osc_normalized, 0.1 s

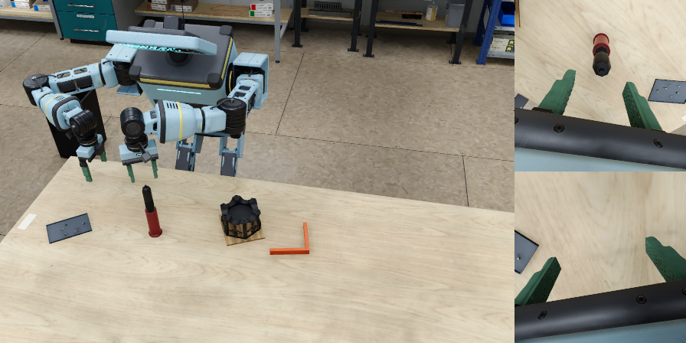R 399 -273 871, 0 0 -100, -100 0 0, 110. L 566 14 1019, -1 0 -100, 49 -87 0, 62. Base. Camera 1742 699 2098, -75 -20 -64, -23 97 -3

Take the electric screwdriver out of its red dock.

[0.000, 0.000, 0.000, 0.000, 0.000, 0.000, -1.00, 0.008, -0.004, -0.029, 0.000, 0.000, -0.054, -0.13, 0.000, 0.000, 0.000]
